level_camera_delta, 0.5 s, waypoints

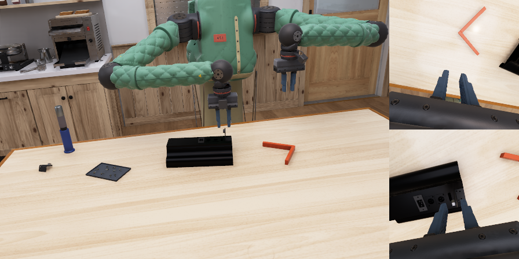R 77 496 1189, 0 100 -1, 100 -1 -5, 27. L 348 399 1281, 0 100 0, -99 0 -12, 23. Base. Camera 635, -3 39 92, 100 8 0

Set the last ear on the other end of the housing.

R500411499501500500500 L498445500501500500500 B500500500
